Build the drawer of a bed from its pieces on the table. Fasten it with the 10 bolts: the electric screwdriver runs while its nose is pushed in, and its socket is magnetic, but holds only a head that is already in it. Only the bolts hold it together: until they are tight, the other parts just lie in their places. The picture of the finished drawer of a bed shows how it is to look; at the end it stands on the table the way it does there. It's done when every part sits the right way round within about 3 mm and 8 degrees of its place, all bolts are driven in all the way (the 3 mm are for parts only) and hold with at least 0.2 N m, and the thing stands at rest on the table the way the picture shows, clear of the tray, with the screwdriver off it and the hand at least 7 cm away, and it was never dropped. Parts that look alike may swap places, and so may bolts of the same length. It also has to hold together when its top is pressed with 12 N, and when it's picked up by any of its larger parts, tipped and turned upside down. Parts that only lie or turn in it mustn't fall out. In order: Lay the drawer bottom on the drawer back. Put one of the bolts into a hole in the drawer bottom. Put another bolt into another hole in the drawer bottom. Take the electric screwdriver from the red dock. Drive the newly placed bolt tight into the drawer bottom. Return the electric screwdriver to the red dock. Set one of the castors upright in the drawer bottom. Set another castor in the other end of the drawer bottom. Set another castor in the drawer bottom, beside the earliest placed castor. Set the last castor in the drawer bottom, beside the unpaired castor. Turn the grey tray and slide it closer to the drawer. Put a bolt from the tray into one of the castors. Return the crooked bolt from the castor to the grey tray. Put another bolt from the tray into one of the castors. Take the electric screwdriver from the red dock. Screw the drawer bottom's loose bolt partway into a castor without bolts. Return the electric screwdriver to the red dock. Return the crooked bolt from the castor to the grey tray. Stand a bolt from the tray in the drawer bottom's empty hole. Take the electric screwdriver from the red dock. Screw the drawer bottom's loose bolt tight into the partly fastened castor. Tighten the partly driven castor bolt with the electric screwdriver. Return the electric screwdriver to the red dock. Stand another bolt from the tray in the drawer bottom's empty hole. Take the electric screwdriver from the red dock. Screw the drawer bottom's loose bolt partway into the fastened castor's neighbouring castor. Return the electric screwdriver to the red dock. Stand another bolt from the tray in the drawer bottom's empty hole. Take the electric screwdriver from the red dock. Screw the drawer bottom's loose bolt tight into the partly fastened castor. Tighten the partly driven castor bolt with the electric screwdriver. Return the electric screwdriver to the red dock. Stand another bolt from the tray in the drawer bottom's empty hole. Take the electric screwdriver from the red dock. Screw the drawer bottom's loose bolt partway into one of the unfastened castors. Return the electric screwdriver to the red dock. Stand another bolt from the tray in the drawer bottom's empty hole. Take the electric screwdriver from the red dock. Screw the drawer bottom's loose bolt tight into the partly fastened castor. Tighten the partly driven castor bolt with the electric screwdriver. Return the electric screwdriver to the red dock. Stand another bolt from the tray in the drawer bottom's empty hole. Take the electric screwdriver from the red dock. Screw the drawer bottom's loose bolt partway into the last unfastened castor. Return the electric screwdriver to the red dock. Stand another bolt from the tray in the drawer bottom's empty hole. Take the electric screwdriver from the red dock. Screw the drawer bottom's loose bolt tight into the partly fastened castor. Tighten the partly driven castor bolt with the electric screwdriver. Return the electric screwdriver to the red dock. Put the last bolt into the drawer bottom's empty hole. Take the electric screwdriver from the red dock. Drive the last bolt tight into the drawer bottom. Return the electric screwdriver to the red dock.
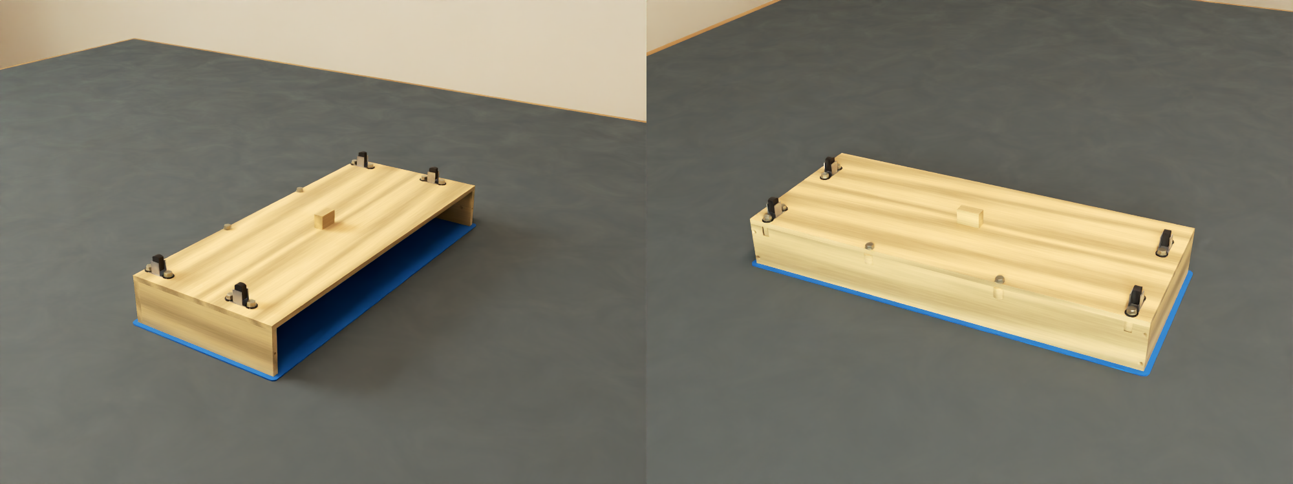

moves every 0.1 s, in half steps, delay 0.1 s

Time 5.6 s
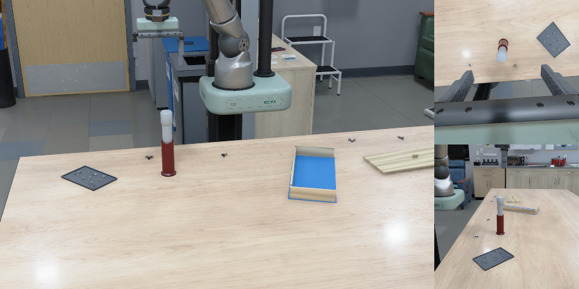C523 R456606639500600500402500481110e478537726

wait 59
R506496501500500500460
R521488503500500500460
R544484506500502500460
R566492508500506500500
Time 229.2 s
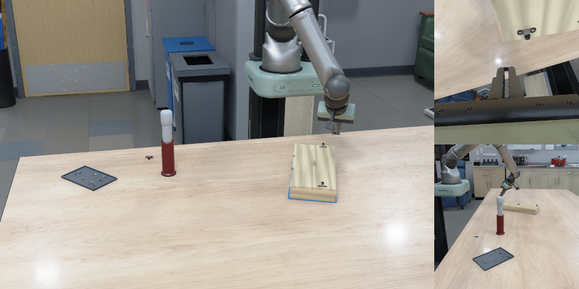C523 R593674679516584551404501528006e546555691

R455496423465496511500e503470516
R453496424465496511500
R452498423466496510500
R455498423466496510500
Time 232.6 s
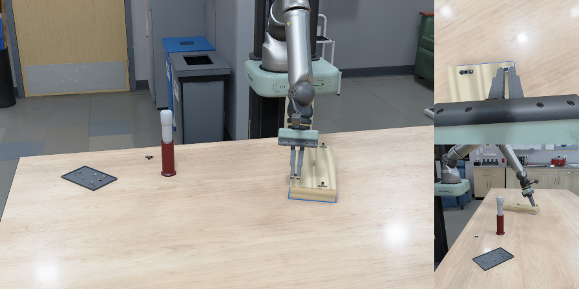C523 R552680608492590458402500518006e555556689

R502514499
R500510500
hold
hold
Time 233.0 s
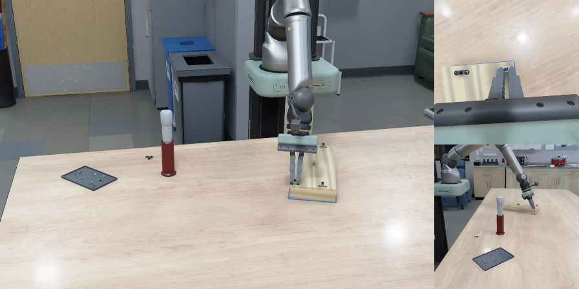C523 R552683608492590457402500517006e556558688

hold
hold
hold
R500502500500500500528
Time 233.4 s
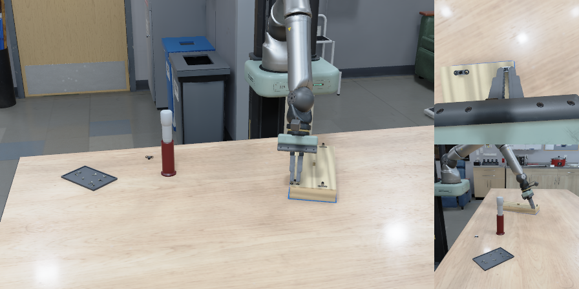C523 R552683608492590457402500518006e556558688

hold
hold
hold
hold
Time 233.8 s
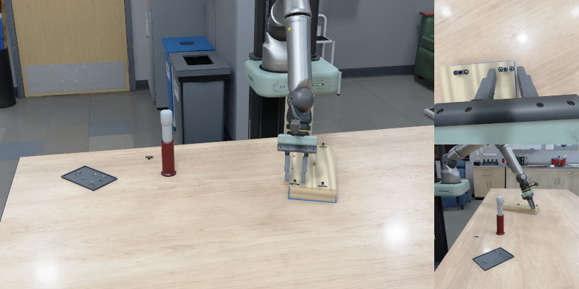C523 R552683608492590457402500518034e556558688

R500500500
hold
hold
hold
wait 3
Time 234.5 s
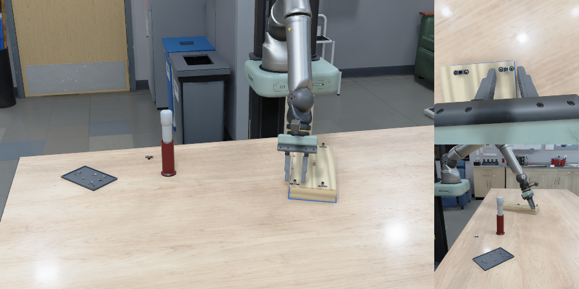C523 R552683608492590457402500517034e556558688

hold
hold
hold
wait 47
R500484500
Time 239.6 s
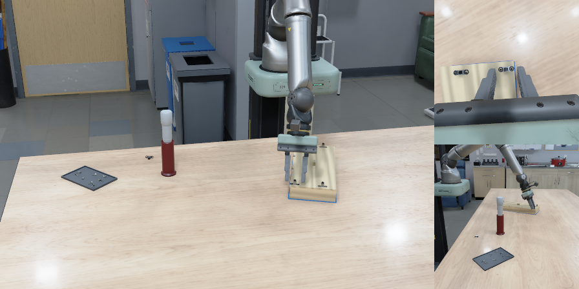C523 R552683608492590457402500518034e556558688

R500462500500500500510e483474517
R500438500
R500420500
R498408501504498499500
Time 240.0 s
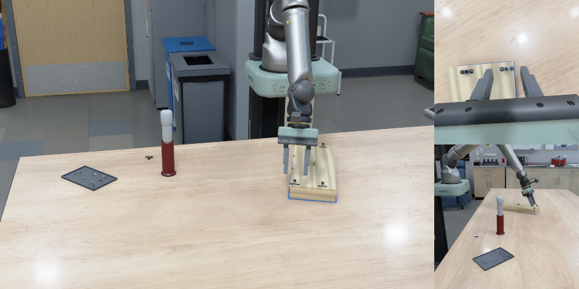C523 R552673608492590457402500518044e552550694

R494404502506498498500
R485402504506498498500
R478402511507498499500
R463412521507498499500
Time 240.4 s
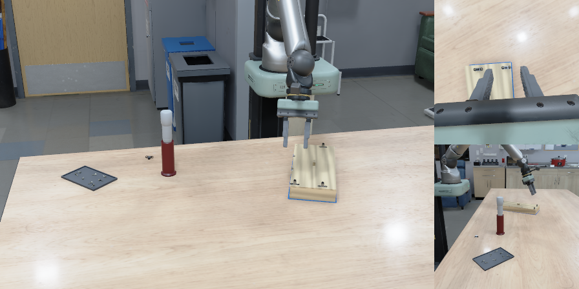C523 R550651609493592460401500516044e543539703

R449426529509498498500
R434444539509500498500
R423460545507500499500e449478548
R417476547507498499500
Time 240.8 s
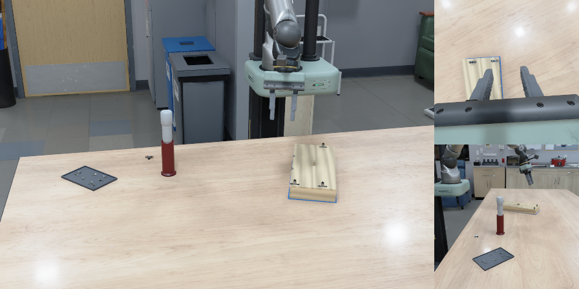C523 R537636616494594466401500516044e533532714

R411488550509498498500
R413496548509498498500
R413498548506498498500
R411500550507498499500
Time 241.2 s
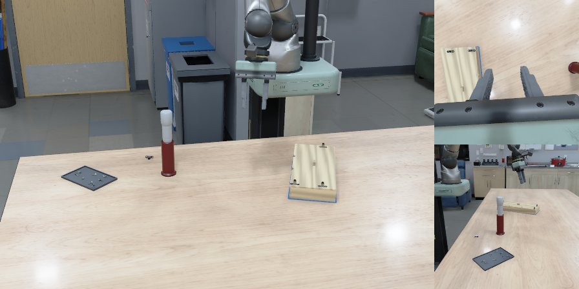C523 R518634627496596471401500514044e522531722

R410500551509498498500
R410502548509500498500
R411502550507500499500
R414502550507498499500
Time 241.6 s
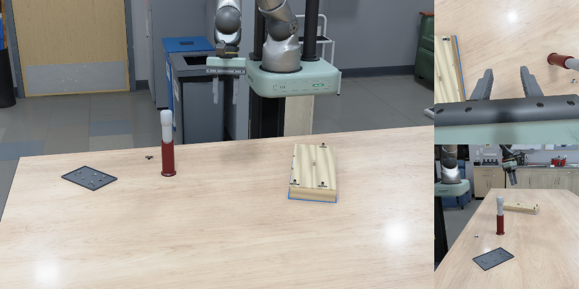C523 R498634638497597477401500513044e514531729

R414500553507498499500
R412502554507498499500e460510530
R414502553507498499500
R414502553507500499500
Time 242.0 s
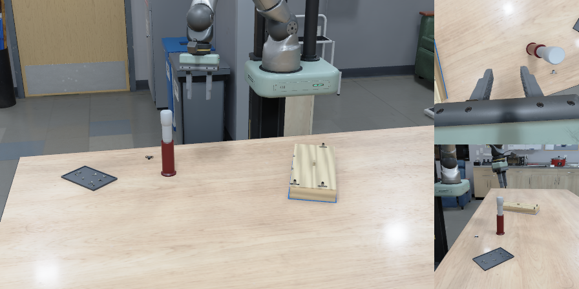C523 R478634649498598482401500511044e505533736

R415502552507500499500
R415508552507498499500
R416520549510498500500
R420536545508498501500
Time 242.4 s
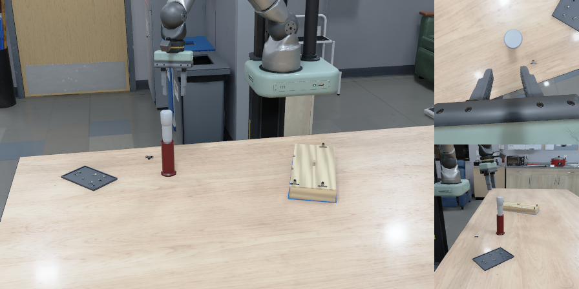C523 R459635661499599487401500510044e498538739

R428552541507498499500
R438568535507500499500e455550498
R455582524507498499500
R469594515507498499500
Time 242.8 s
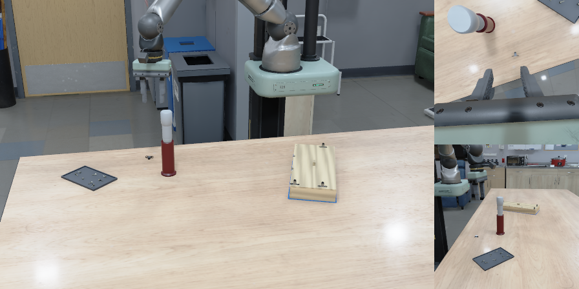C523 R446646668500600493400501509044e490545739

R481600508508498501500
R493602504
R498598501504500502500
R500588503503500500500
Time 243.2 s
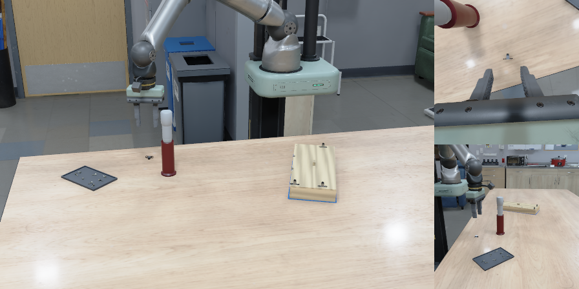C523 R441670671500600498400500508044e483561732

R503576497e483550483
R500558500501500502500
R500544500
R500524500500500500500
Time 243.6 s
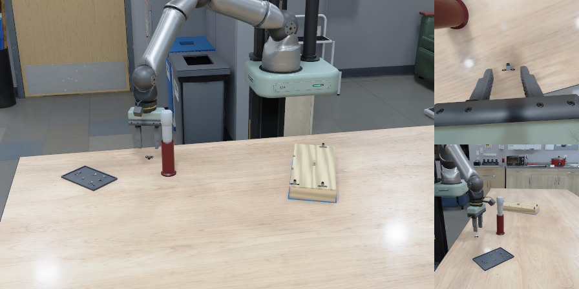C523 R441686671500600500400500508044e480570729

R500508500
R500500500
hold
hold
hold
